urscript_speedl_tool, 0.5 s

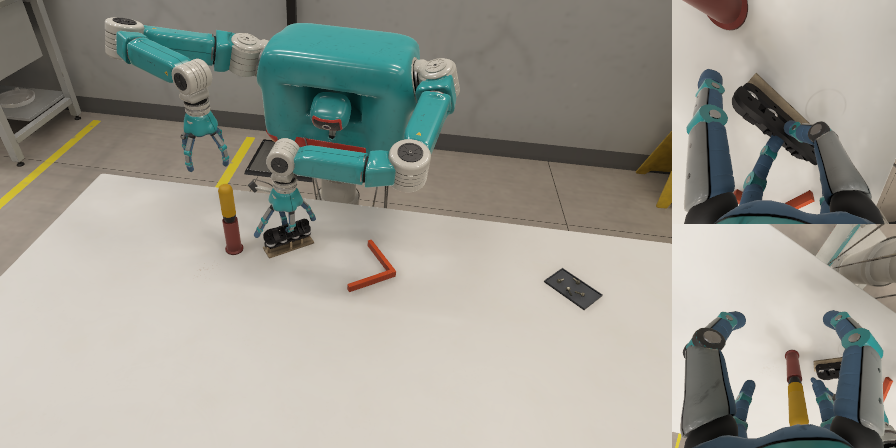R -324 681 1080, 0 100 0, 90 0 -44, 107, tips 0 -60 123, 61 0 124, 0 60 123, -61 0 124. L -112 823 972, -1 100 2, -47 -2 88, 5, tips 0 10 123, 82 0 119, 0 -9 123, -75 0 122. Base. Camera 1649, 1 64 77, 100 -2 0

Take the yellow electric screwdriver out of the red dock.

speedl(in_tool([-0.076, 0.106, -0.107, 0.00, 0.00, -0.16]), a=5) # right
rq_move(96) # right
set_thumb([0.000, 0.016, 0.000]) # right
set_index([-0.033, 0.000, 0.000]) # right
set_middle([0.000, -0.033, 0.000]) # right
set_ring([0.033, 0.000, 0.000]) # right
speedl(in_tool([-0.002, -0.002, -0.057, 0.01, -0.01, 0.00]), a=5) # left
rq_move(225) # left
set_thumb([0.000, 0.003, 0.000]) # left
set_index([0.021, 0.000, -0.014]) # left
set_middle([0.000, -0.007, 0.000]) # left
set_ring([-0.030, 0.000, -0.018]) # left
set_base([0.000, 0.000, 0.000])
